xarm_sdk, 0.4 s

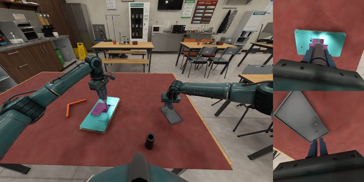R 582 -209 49, 31 -3 -95, 7 100 -1, 10. L 544 218 162, 0 0 -100, -95 31 0, 36. Base. Camera 115 1 531, 79 2 -61, 2 -100 0
right.set_servo_cartesian([581.5, -209.5, 48.9, -179.6, 18.2, 176.1])
right.set_gripper_position(74)
left.set_servo_cartesian([543.7, 217.7, 162.2, -180.0, -0.2, -108.0])
left.set_gripper_position(278)
base.move(0.0, 0.0, 0.0)

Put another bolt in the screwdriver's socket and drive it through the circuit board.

right.set_servo_cartesian([582.0, -209.3, 48.4, -179.6, 18.2, 176.0])
right.set_gripper_position(76)
left.set_servo_cartesian([543.8, 218.4, 156.2, -180.1, -0.1, -107.9])
left.set_gripper_position(2)
base.move(0.0, 0.1, 0.0)
